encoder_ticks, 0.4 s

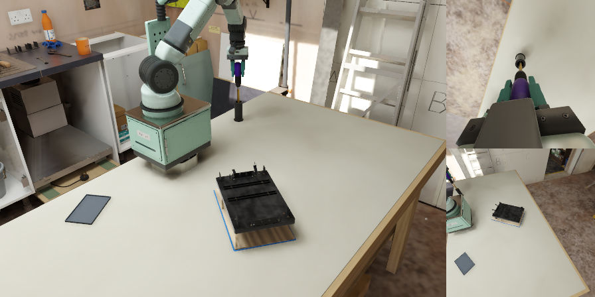R joints -70 39 35 101 -27 49 -7, -42 461 236, 0 0 -100, 82 57 0, 34. Camera 1074 -875 838, -59 64 -50, 75 66 -3
1253,2488,2442,3198,1736,2606,1964,34

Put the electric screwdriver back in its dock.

1233,2529,2413,3210,1706,2556,1986,0
